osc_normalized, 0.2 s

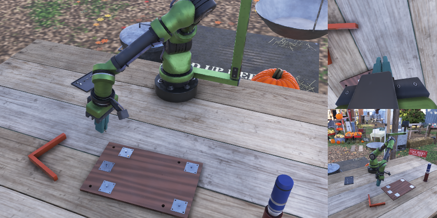R 345 -133 814, -3 -21 -98, -99 17 0, 7. Camera 966 331 1502, -72 -29 -64, -36 93 -1

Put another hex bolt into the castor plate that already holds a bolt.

[0.134, 0.104, -0.051, -0.007, 0.001, 0.241, 0.84]
